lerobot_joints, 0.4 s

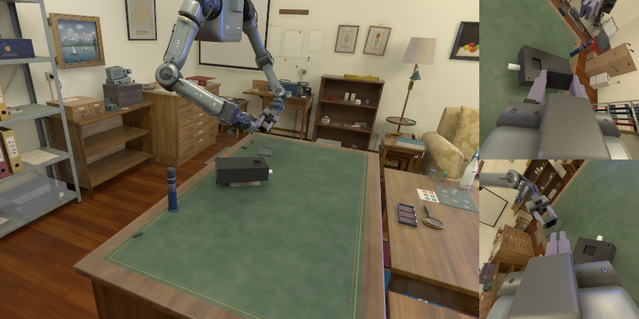R joints -14 31 -8 90 -69 12 27, 294 -136 339, 13 93 -34, 79 -31 -53, 5. L joints 12 40 -62 83 -38 22 38, 268 50 276, -6 -91 -40, -83 -18 53, 46. Torso joints 778. Base. Camera 742 -1447 750, -34 85 -40, 92 39 5
{"right_j1.pos": -14.1, "right_j2.pos": 30.5, "right_j3.pos": -8.4, "right_j4.pos": 90.0, "right_j5.pos": -69.0, "right_j6.pos": 12.4, "right_j7.pos": 26.6, "right_grip.pos": 5, "left_j1.pos": 12.1, "left_j2.pos": 39.6, "left_j3.pos": -62.1, "left_j4.pos": 82.9, "left_j5.pos": -37.9, "left_j6.pos": 22.4, "left_j7.pos": 38.0, "left_grip.pos": 49, "t1.pos": 777.8, "forward.pos": 0.0, "left.pos": 0.0, "turn_left.pos": 0.0}

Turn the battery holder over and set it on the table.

{"right_j1.pos": -0.5, "right_j2.pos": 29.6, "right_j3.pos": -30.0, "right_j4.pos": 74.2, "right_j5.pos": -68.4, "right_j6.pos": 35.6, "right_j7.pos": 13.6, "right_grip.pos": 8, "left_j1.pos": 10.0, "left_j2.pos": 37.3, "left_j3.pos": -59.2, "left_j4.pos": 80.4, "left_j5.pos": -35.7, "left_j6.pos": 44.7, "left_j7.pos": 32.8, "left_grip.pos": 39, "t1.pos": 779.3, "forward.pos": 0.0, "left.pos": -0.1, "turn_left.pos": 0.0}
